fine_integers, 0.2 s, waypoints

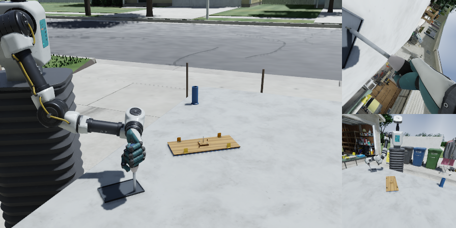R 383 -486 153, -65 -72 -23, 76 -61 -22, 0, tips 35 64 102, 20 38 67, 6 36 68, -9 32 63, -23 34 57. Base. Camera 470 -1457 692, 8 93 -35, 100 -9 -1
38319,-48597,15346,18976,11236,-16705,0,3496,6402,10244,1988,3791,6698,550,3558,6790,-934,3248,6283,-2275,3420,5680,0,0,0

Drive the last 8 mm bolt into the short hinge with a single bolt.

38304,-48589,15373,18896,11308,-16660,0,3470,6485,10189,2016,4684,5785,493,4486,6133,-1007,4147,4880,-2259,4300,5228,-11,-12,0
